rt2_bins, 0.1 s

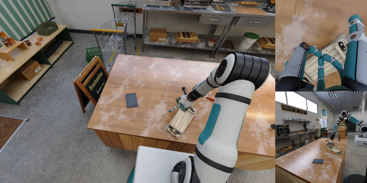R 569 -66 69, 13 19 -97, -57 -79 -23, 6, tips 0 -10 132, 102 -33 138, 7 9 132, -7 9 133, -103 -34 138. Base. Camera 17 197 900, 61 9 -78, 15 -99 0

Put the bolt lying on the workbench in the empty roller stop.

0 126 122 128 138 122 128 250 128 128 128 129 128 127 128 128 128 128 128 128 131 129 129 128 128 128
